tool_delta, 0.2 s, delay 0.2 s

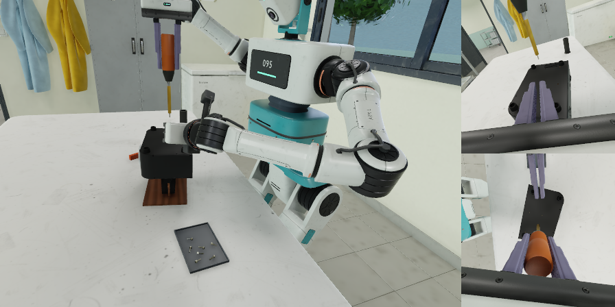R -173 100 816, 0 100 0, -97 -1 -24, 36. L -140 273 719, -46 32 83, 89 16 43, 8. Base. Camera 1257, 3 41 91, 100 -6 0

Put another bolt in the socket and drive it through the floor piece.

R425477532501500500464 L451506426484461548501 B500500500
